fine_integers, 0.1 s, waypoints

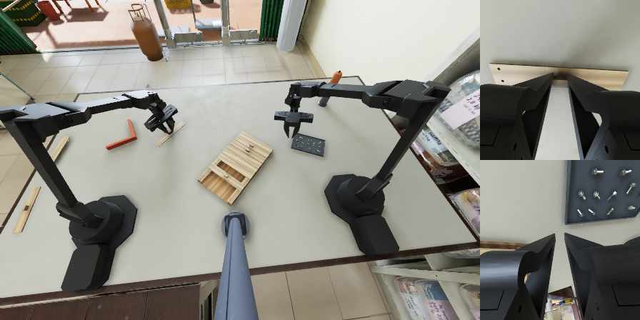R 345 -274 63, -37 -2 -93, -36 -92 16, 12. L 464 281 19, 0 1 -100, -74 67 0, 17. Head -6 60. Camera -94 -7 652, 50 -5 -87, -10 -100 0
34460,-27448,6283,29337,-5938,-5506,1166,46370,28139,1928,-12735,28630,98,1666,-986,10465

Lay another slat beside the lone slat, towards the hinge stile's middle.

35668,-36164,6095,29882,-4918,-8647,1186,46372,28133,2037,-12845,28634,106,1252,-981,10464
